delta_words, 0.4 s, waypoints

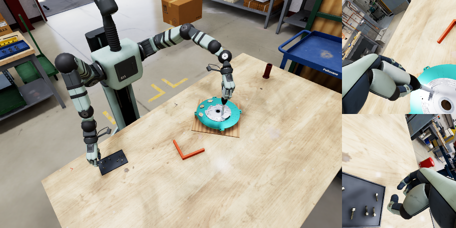R -431 913 565, 0 100 -1, 4 -1 -100, 7, tips 15 25 90, 15 53 91, 6 37 62, -9 34 55. L 238 768 855, -5 100 -5, -24 3 97, 27, tips 13 -19 104, 21 -58 105, 6 -59 105, -8 -36 47. Base. Camera 983, -5 72 69, 100 7 0

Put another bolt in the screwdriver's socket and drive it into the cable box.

R down 1 tipaway 0 open 1t501501500i500500500m500500500r500500500 L down 6 tipaway 0 close 14t501485496i498507498m499508497 B500500500
